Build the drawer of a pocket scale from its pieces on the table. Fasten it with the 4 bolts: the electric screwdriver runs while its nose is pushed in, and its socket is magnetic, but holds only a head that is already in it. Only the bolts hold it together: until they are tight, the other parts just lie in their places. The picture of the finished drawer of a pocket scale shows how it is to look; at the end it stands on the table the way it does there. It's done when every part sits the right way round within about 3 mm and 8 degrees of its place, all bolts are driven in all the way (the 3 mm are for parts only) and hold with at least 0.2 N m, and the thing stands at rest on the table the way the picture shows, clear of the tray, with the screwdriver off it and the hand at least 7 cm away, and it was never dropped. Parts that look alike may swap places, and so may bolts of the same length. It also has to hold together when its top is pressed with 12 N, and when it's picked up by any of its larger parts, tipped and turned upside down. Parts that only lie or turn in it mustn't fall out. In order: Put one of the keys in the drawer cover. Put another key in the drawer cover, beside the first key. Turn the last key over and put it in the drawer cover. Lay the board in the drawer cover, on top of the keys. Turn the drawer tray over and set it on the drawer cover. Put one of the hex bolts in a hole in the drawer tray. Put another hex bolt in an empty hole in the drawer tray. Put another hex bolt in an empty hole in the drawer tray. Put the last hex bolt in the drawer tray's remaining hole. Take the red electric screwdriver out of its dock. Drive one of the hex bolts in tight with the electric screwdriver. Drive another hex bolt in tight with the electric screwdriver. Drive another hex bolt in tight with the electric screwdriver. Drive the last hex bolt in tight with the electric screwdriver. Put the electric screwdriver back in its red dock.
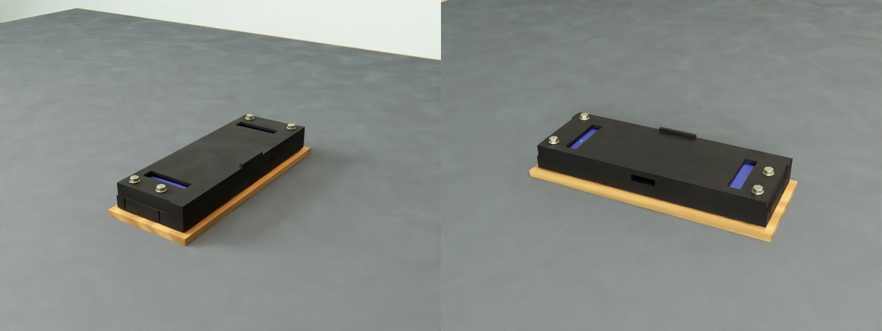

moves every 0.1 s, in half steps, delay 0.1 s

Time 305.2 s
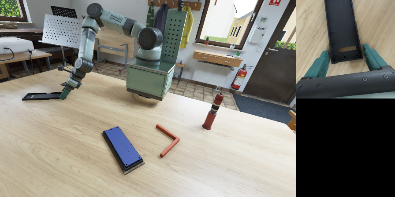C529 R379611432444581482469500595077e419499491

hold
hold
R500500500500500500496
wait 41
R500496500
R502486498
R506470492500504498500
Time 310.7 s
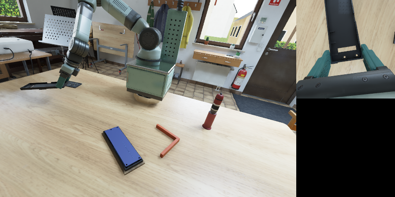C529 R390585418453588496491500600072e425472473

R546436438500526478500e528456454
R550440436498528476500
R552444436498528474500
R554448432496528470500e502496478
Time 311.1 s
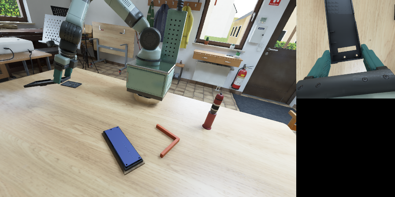C529 R400572405468595503510501599072e432462463

R556452426494530466500
R556458424490532464500
R556460422486532462500
R556466422484530460500e476534492
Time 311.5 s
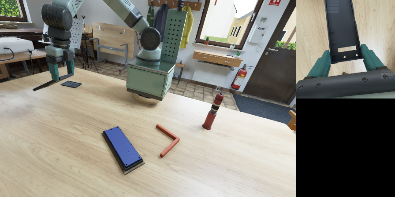C529 R411562390492600502532501595072e431462458

R560470416480532456500
R564478414478532454500
R562486416474530456500
R556494420470530456500
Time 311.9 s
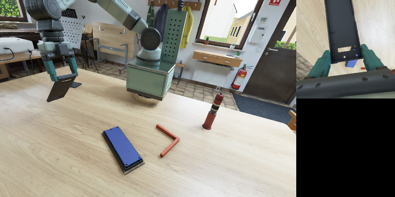C529 R424556372522596486552500585072e426470456

R552498424466530456500
R548502426464528460500
R550504424462528460500e464586520
R550510424460528460500
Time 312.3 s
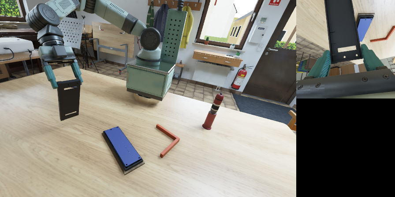C529 R434556356543580458569501573072e420482458

R546514426458526462500
R542522432458526466500
R538528436456526468500
R534532444460524472500
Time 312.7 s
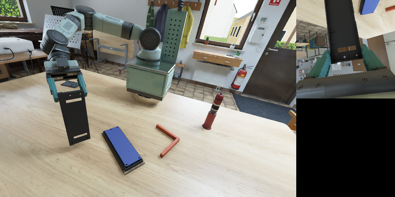C529 R444559341550550430581500558072e413504461

R528532452466520478500
R520524466474514486500
R512516480484508492500
R504508492492504496500
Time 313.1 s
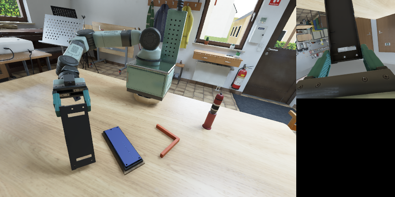C529 R449565332546526415588500548072e413531461

hold
hold
hold
hold
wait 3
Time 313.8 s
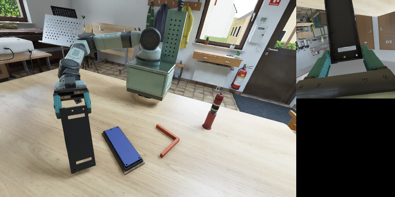C529 R449566332545524414588500547072e413536462

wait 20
R498500502
R496502506
R492506514
R490510522
R484514532
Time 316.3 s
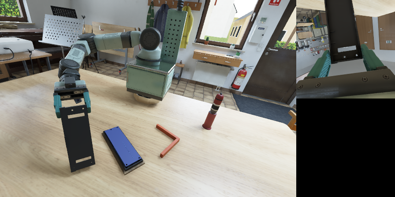C529 R448566334545524414588500547072e414537463

R480516540502500500500
R476518544506500504500
R472520548512500508500
R470522550520500510500
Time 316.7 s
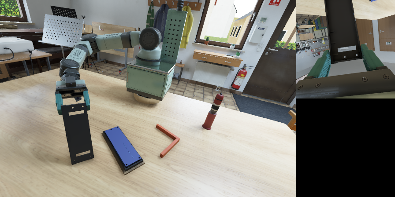C529 R443570342545527415589500547072e414538471

R470528554530500516500
R470534558538498520500
R466546564546498526500
R466556566550500528500
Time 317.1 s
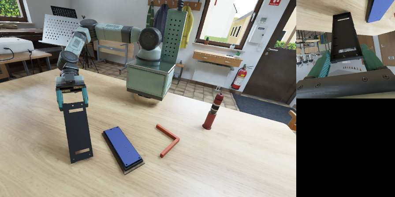C529 R437576354541550424588500547072e413519475

R466566566554500530500
R470570560554500528500
R472572554556500528500
R474570546552500528500
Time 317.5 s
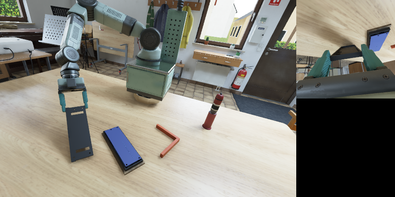C529 R431590367527581449588500547072e416491462

R478566536548500526500
R484560528542500524500
R490550518536498520500
R492544512530498516500
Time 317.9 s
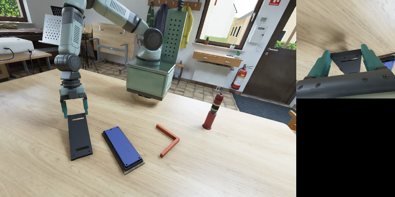C529 R427603374512597477588500547072e425478435

R496538508526500514500
R498532506520500510500
R500526504516500510500
R500522504512500506500e516514464
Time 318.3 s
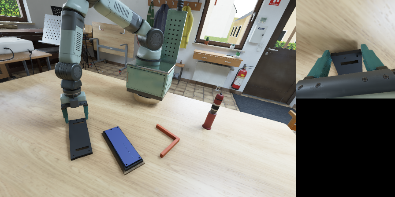C529 R425610376503600494588500547072e433479417

R500514502510498504500
R498508502508500504500
R500506500
hold
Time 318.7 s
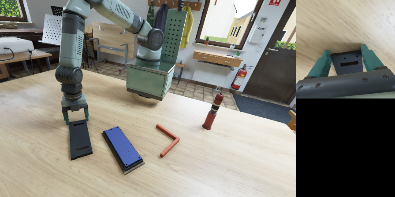C529 R425612376500600500588500547072e436481411

hold
hold
R500506500500500500514
R500506500500500500513
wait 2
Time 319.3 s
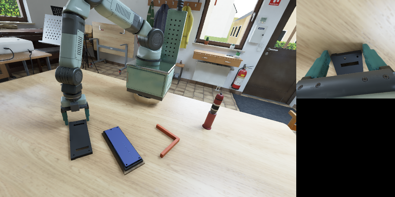C529 R425613376500600500588500547086e436481411

hold
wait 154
R500498500
R500494500
R500488500
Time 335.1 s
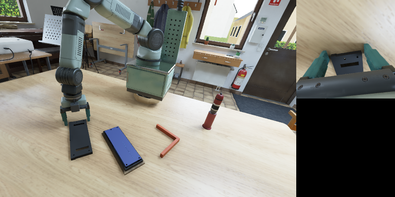C529 R425613376500600500588500547085e436481411

R500476500
R500466496
R504458490
R508454486500500500509
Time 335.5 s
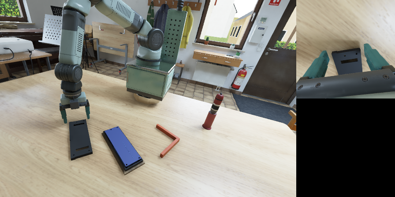C529 R425608376500600500588500547085e437478413

R514454474
R522460462
R530476448
R532492442
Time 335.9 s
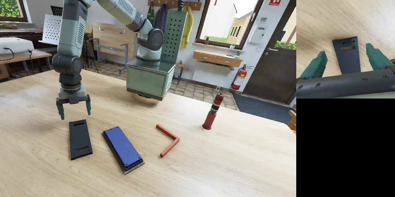C529 R428599371500600500588500547094e440472413

R532512442
R530526444e508534462
R526534452
R520534462
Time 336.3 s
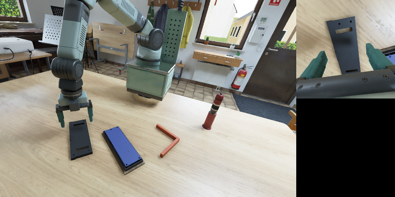C529 R435601359500600500588500547094e444476406

R512528474
R508520484
hold
hold
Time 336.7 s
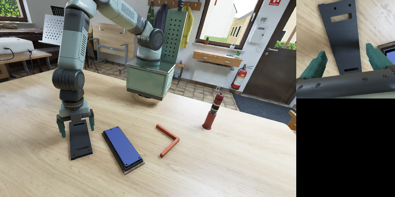C529 R438607353500600500588500547094e445482400

R500500500
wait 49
R500500500500500500490
R500504500
R500510500
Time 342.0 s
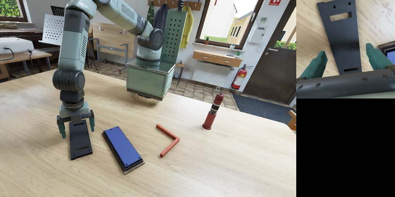C529 R438607353500600500588500547094e445482400

R500516502
R500520502
R500522500
R500518500
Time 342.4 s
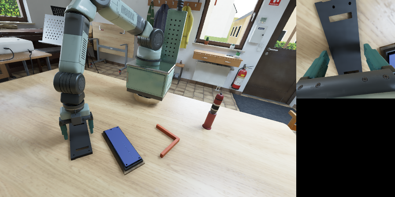C529 R438610353500600500588500547084e445484399

R500512500
R500508500
R500506500
hold
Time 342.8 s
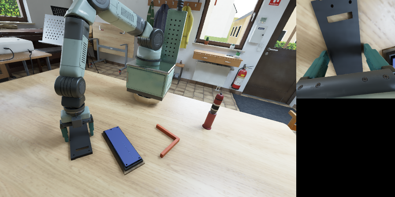C529 R438613353500600500588500547084e445487398

hold
R500500500500500500482
hold
hold
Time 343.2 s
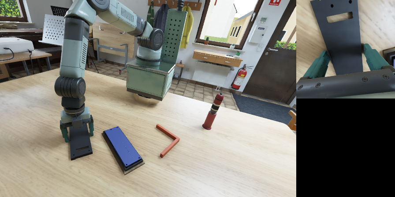C529 R438613353500600500588500547082e445487398

hold
hold
R500500500500500500493
R500500500500500500504
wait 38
R500498500
R500492500
R500484500
R502470502
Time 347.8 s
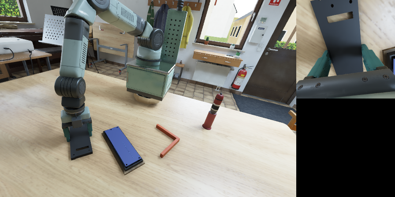C529 R438613353500600500588500547072e445486398

R506458500
R514450498
R528452496500496500500
R550454490500494500500
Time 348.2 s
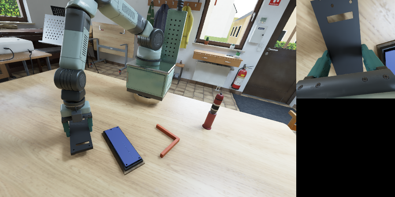C529 R439605353500600500588500547072e446480400

R570462486500494500500
R586470482500494500500
R590480482500492500500
R592488481502492498500
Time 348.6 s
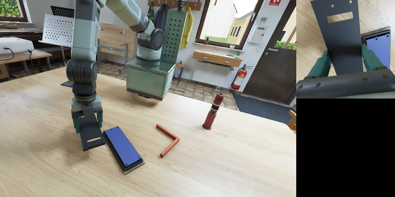C529 R452597350499600500586501551072e454472399

R590496482502492498500
R588508484500492500500
R586518486498492500500
R570526488500492500500
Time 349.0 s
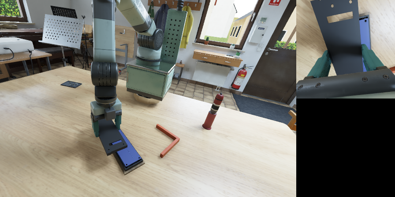C529 R471596346500600500583500555072e465471393

R552530490
R528530494500498500500
R512526498
R504520498
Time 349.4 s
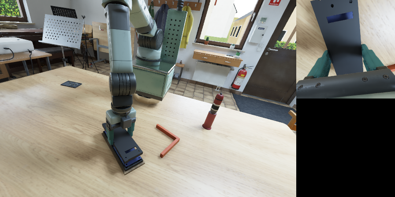C529 R482602344500600500581500559072e472474387

R502512498
hold
hold
hold
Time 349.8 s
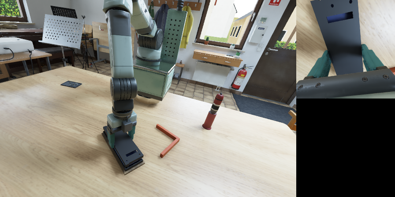C529 R483605344500600500581500559072e473476385

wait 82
R500502500
R500506500
R500508500
R500508500
R500506500
